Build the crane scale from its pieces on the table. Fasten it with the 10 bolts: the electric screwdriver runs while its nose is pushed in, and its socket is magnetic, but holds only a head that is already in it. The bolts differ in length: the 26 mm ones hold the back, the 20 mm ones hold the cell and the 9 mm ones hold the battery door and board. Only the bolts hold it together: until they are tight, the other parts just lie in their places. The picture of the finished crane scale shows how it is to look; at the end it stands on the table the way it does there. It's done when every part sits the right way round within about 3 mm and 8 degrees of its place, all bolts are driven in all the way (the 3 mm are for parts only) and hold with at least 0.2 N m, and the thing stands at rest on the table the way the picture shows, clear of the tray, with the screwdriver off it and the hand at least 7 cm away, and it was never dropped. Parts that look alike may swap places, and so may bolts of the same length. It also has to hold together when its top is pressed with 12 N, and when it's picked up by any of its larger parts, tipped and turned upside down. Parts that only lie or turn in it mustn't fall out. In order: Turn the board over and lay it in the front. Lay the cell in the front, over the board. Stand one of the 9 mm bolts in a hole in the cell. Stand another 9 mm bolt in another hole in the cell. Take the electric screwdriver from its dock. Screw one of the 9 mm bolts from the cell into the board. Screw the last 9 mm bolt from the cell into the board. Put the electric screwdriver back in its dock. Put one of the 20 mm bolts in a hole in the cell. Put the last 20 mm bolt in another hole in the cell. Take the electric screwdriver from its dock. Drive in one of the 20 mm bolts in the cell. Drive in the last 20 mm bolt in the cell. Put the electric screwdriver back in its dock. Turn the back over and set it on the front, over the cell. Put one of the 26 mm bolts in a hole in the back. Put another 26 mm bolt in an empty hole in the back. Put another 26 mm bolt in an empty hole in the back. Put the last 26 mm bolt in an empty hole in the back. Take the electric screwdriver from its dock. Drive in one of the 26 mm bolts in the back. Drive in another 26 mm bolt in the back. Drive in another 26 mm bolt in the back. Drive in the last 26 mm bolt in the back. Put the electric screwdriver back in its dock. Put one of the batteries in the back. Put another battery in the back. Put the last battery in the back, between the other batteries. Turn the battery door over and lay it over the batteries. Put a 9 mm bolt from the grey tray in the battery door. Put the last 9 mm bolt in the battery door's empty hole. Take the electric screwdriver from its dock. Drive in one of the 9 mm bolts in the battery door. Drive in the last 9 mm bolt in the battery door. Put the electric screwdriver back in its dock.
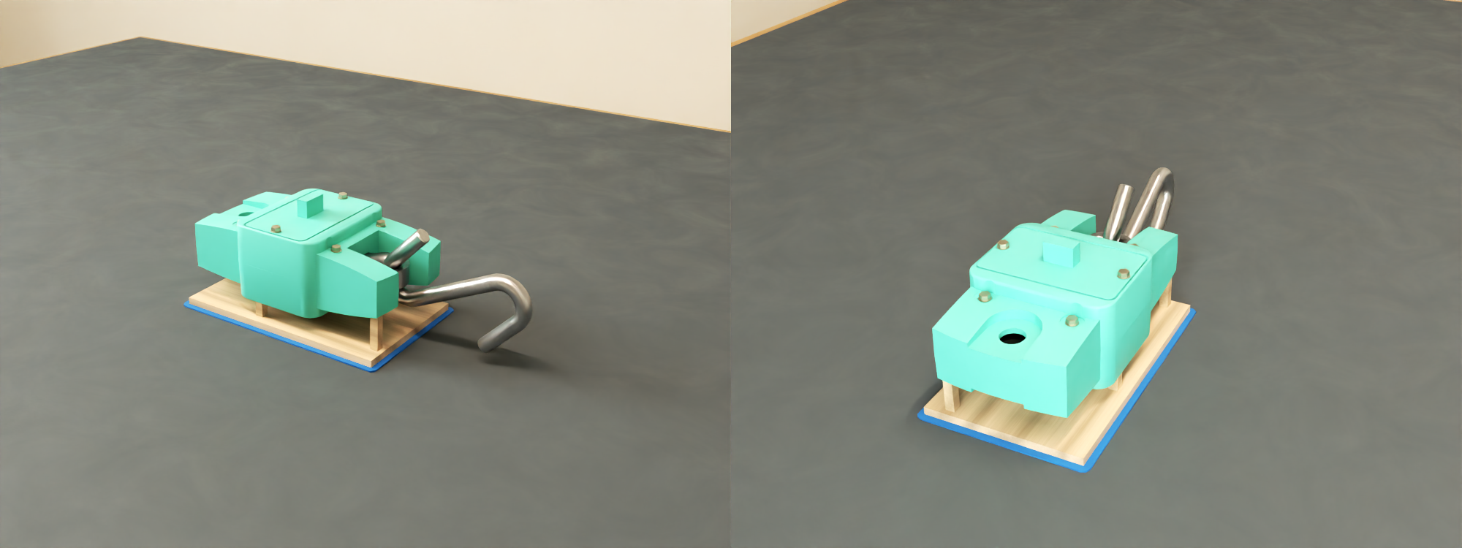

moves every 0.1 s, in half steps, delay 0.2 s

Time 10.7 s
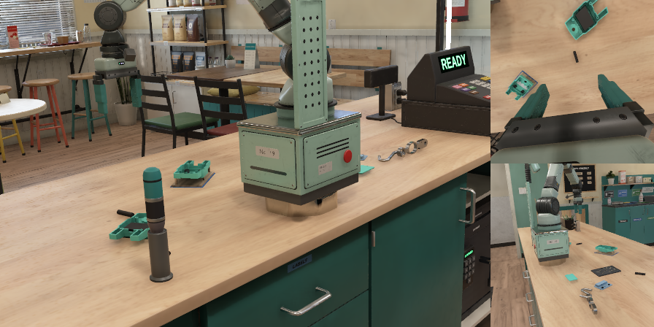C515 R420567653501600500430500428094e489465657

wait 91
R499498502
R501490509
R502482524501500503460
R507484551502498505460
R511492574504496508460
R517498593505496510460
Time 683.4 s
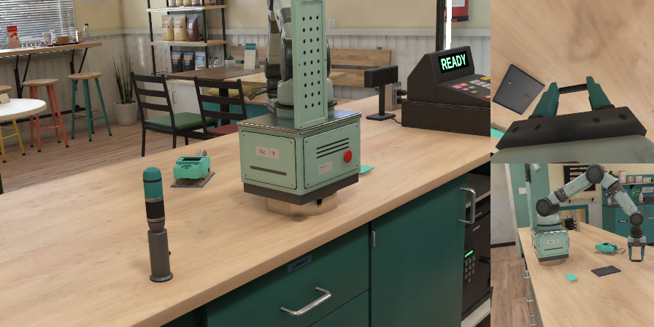C515 R527621796500600501480499598053e531499740

R420478433497464501500
R423480432499466502500
R422482429500466500500
R426482428500466500500
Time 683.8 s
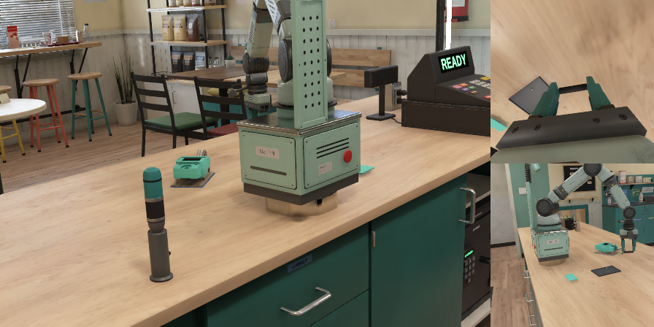C515 R507613779500600500452500588053e523489733

R424482428500464500500
R424482428498464499500
R423486425498464499500
R424488423500464500500
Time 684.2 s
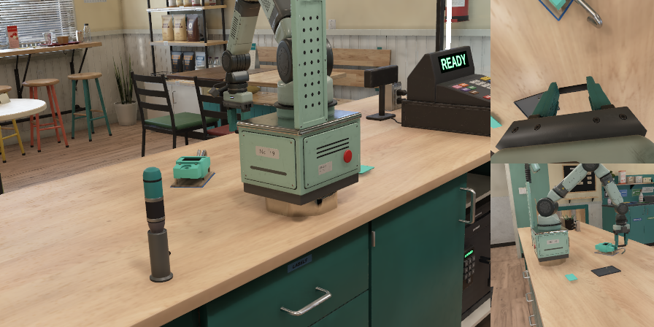C515 R493610766499600501434499575053e514482725

R425490424500464500500e463486467
R422494421500462500500
R427502427500464500500
R431506432500468500500
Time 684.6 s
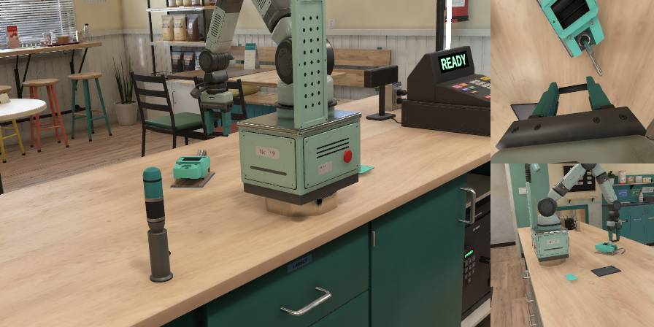C515 R475607747500600500414500551053e505478717

R443514441498472499500
R454524451499476502500
R466532464499482502500
R482536481500490500500
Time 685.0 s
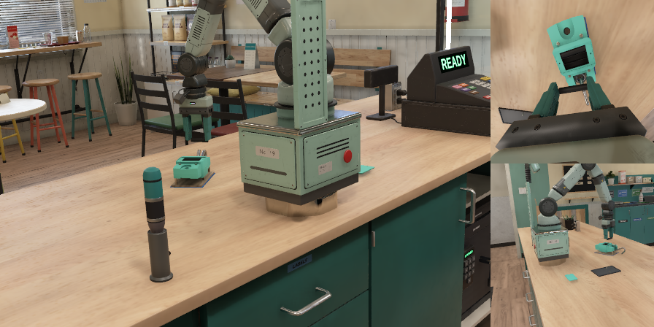C515 R461608732500600500404500529053e496479710

R492532493
R496522499
R500512500
R500506500
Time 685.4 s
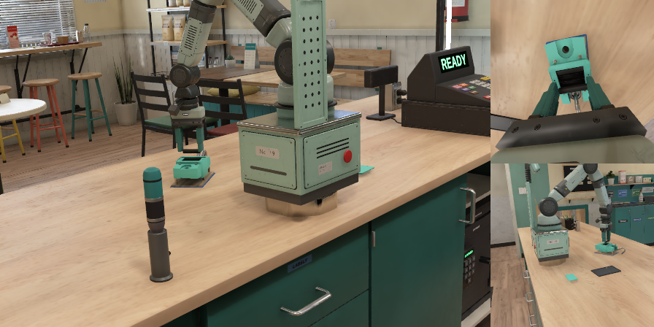C515 R456615727500600500402500520053e489484710

hold
hold
hold
hold
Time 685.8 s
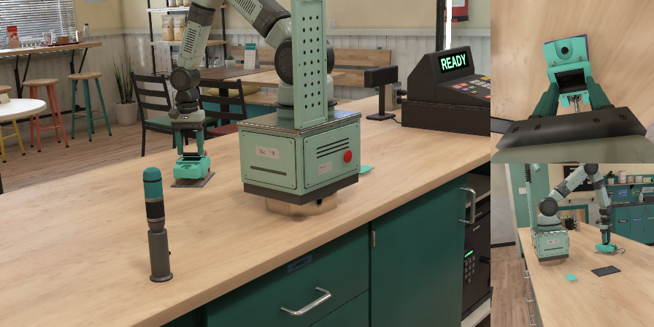C515 R456617727500600500402500521053e488485711

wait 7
R502500501
R504502501
R502506501
R502510501
R500510500
R500510500
R498508499
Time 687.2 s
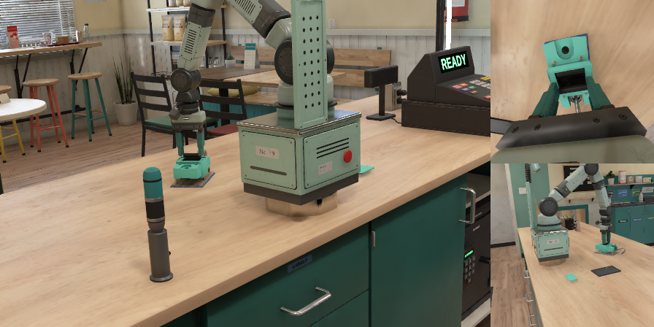C515 R456618727500600500402500521053e488486711

R500506500
R500504500
R500504500
hold
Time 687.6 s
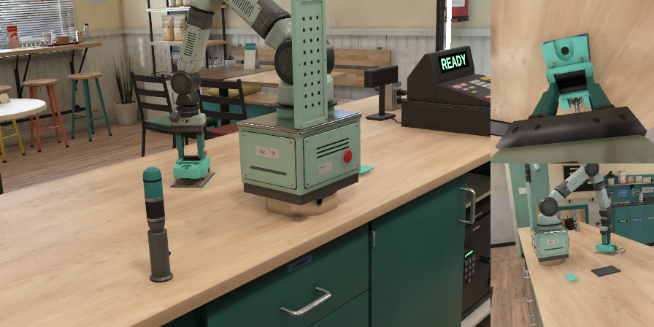C515 R456620727500600500402500521053e487487711

R500502500
R502502501
hold
hold
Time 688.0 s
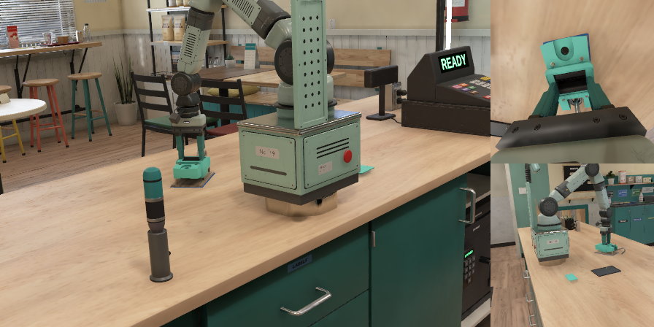C515 R456620727500600500402500521053e486487712

R500502500
hold
R500500500
hold
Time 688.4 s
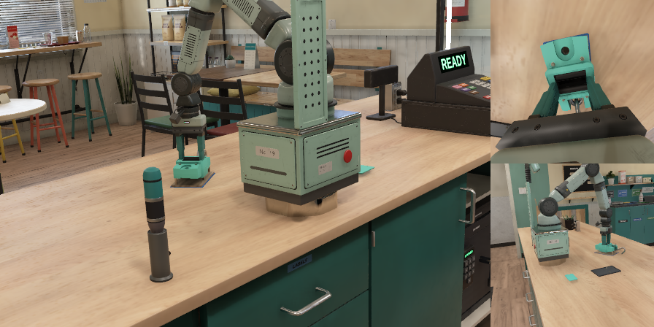C515 R456621727500600500402500521053e486488712

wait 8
R500500500500500500514
R500500500500500500504
hold
hold
hold
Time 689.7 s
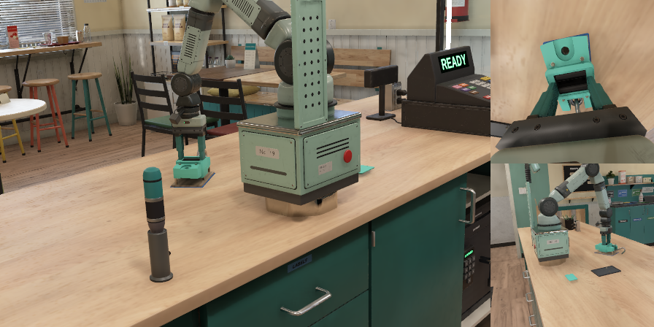C515 R456621727500600500402500521062e486488712

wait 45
R500496500
R500486500
R500474494500496500500
R498464482500490500500
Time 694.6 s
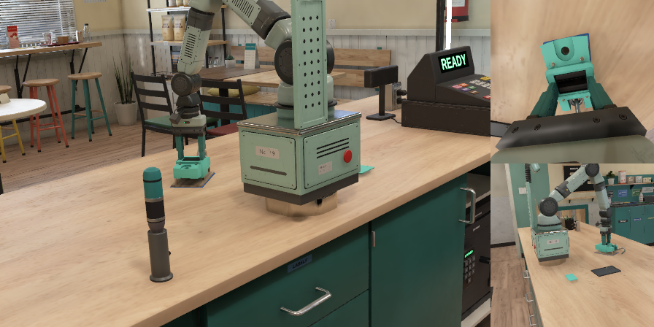C515 R456620727500600500402500521057e486487711

R494464464500482500513
R491470443500472500500e506472472
R489478430500466500500
R488484428500464500500
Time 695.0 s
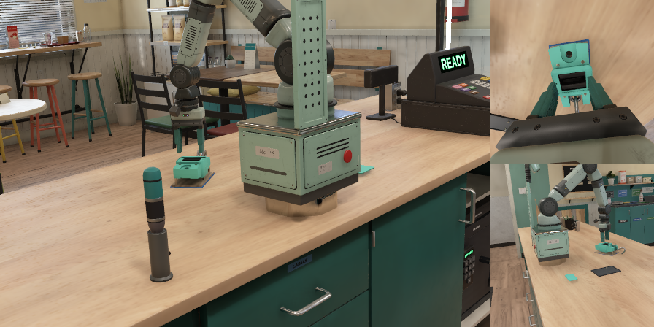C515 R456614723500600500401500513057e489482708

R487488425500462500500
R489494426498464499500
R488496428498464499500
R491496426500464500500
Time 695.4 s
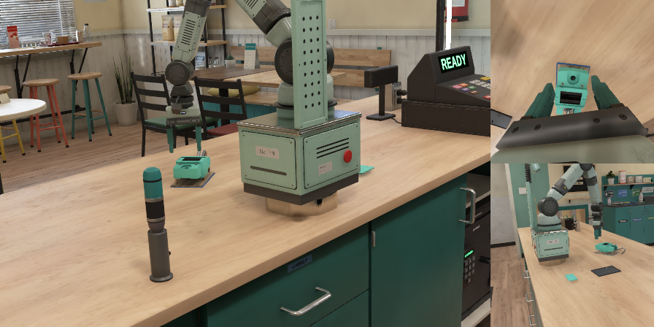C515 R453610708500600500401500486070e488477700

R492498427500464500500
R495500426500464500500
R495502426500464500500
R496502424500464500500
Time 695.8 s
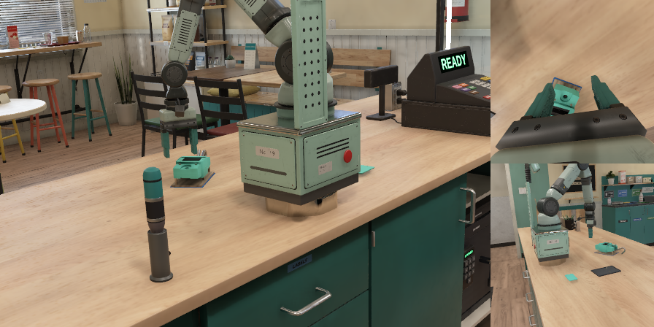C515 R451609694500600500407500464070e484476691

R496502424500464500500
R494502423500462500500
R493504425498464499500
R492504423498462499500e482508468
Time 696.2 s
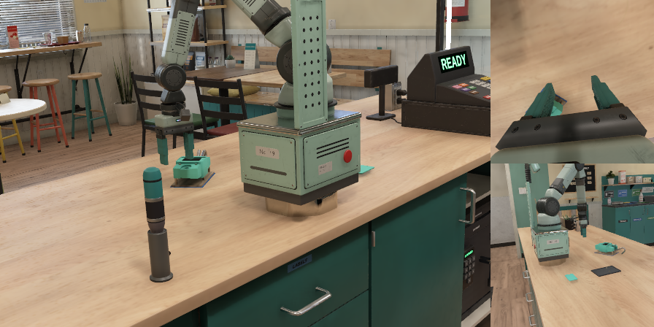C515 R450610676500600500422500437070e480475681

R494506423500464500500
R497506427500464500500
R498508423500464500500
R498508425500464500500
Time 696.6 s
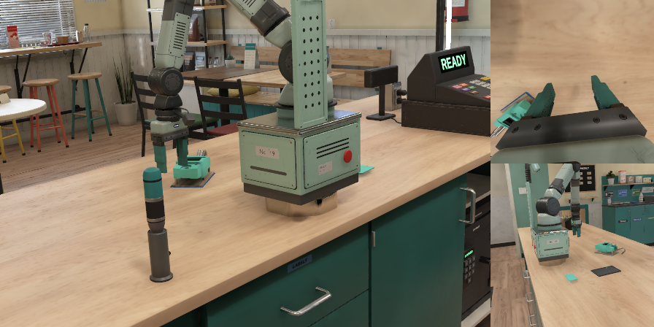C515 R449610660500600500442500418070e476476673

R498506425500464500500
R498504425500464500500
R498506423500464500500
R499510425500464500500e484518469
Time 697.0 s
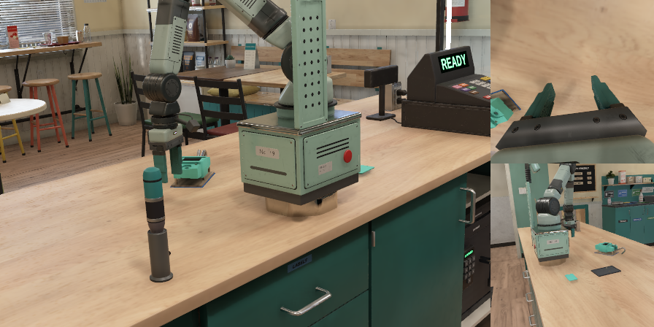C515 R449612643500600500467500406070e473478663

R498510423498462499500
R499508425500464500500
R499508425499464502500
R498510423499464502500
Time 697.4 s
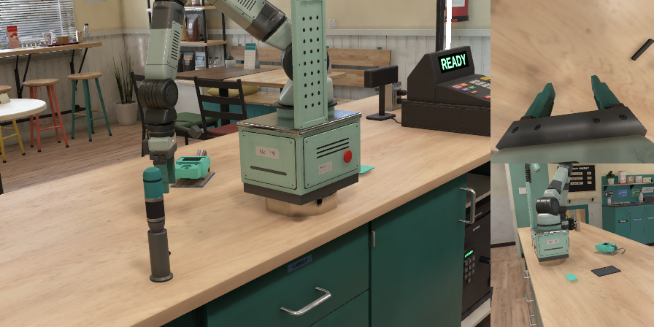C515 R449613629500600500491500400070e470482655

R499512425500464500500
R503514422500464500500
R501518426500464500500
R502520424500462500500
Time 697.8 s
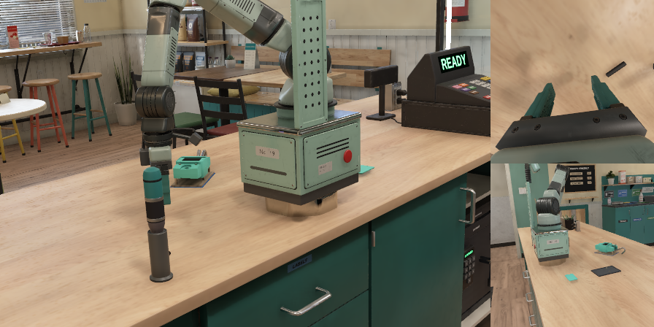C515 R448615612500600500518500402070e467487646

R503522429500466500500
R504522431500468500500
R503526439500470500500
R504530448498474499500
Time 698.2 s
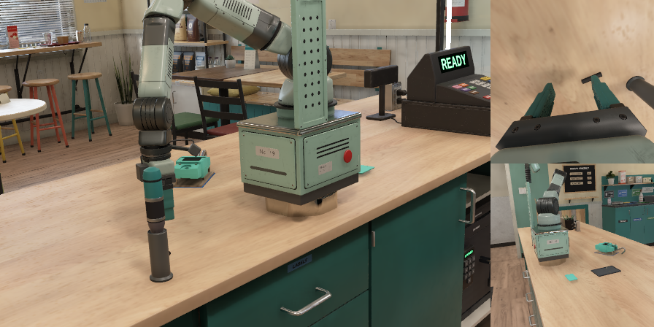C515 R449620594500600500547500412070e463494638

R503532463497482501500
R500534477499490502500
R500530489500494500500
R501522498500498500500
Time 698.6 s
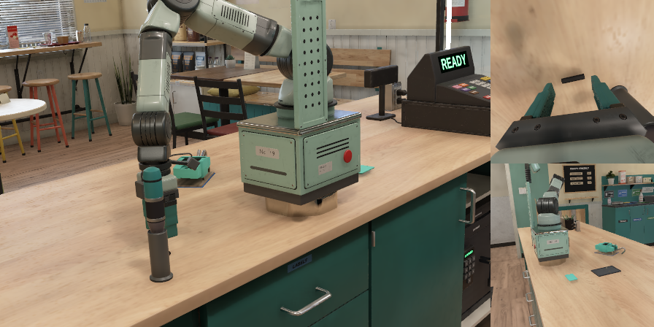C515 R450625584501600500562500421070e461503631

R500512500
hold
hold
hold
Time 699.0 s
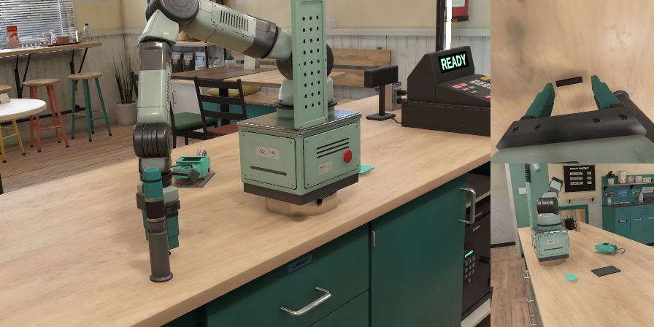C515 R450631581500600500565500424070e460506628

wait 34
R500500500500500500496
R497504503500498500500
R494506506
R494512506500498500500
R497514503
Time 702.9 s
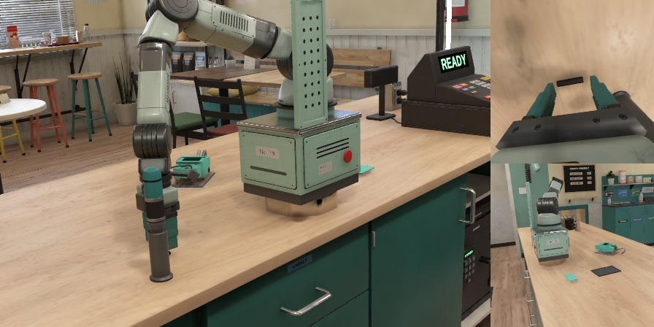C515 R449632582500600500565500424066e460507628

R499514502
R500508500
R501506498
R501504498
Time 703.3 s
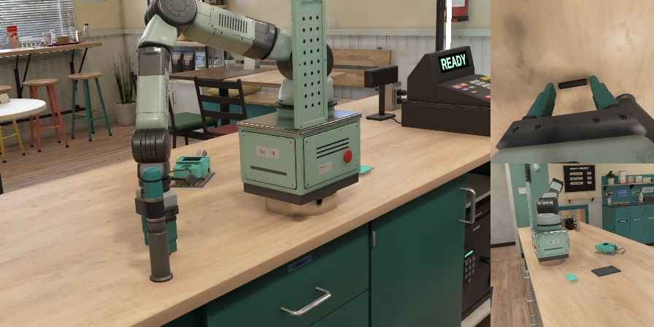C515 R449635583500600500566500425066e459509628

hold
hold
R500500500500500500494
hold
hold
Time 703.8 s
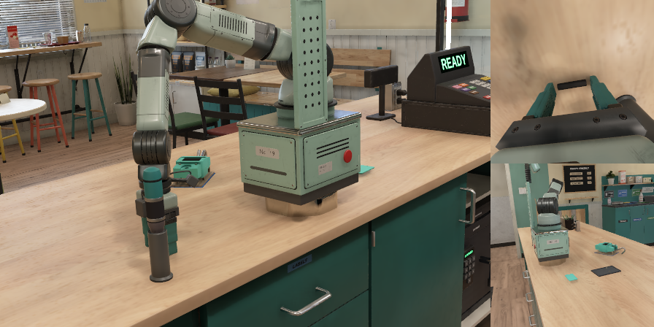C515 R449635582500600500566500425066e459509627

R500500500500500500494
hold
R500500500500500500494
hold
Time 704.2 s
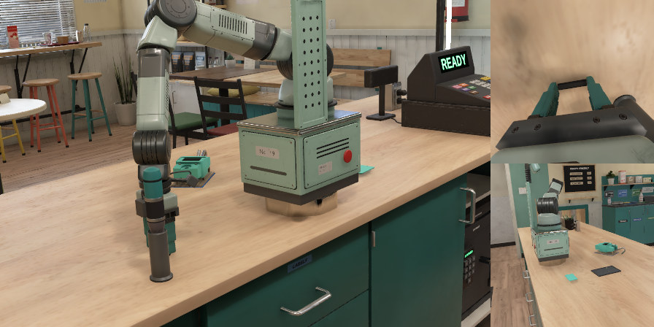C515 R449635582500600500566500425054e459509627

hold
R500500500500500500504
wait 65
R500498500
R499488502e498494512
R501474504
R500458517500498500500
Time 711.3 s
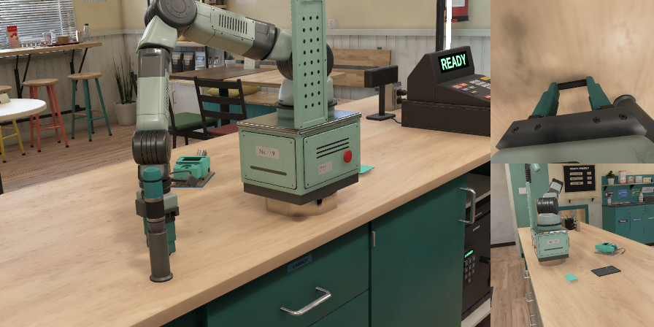C515 R449635582500600500566500425053e459509627

R499446538500494500500
R495446566500490500500
R495454590501488498500
R497464603501488498500
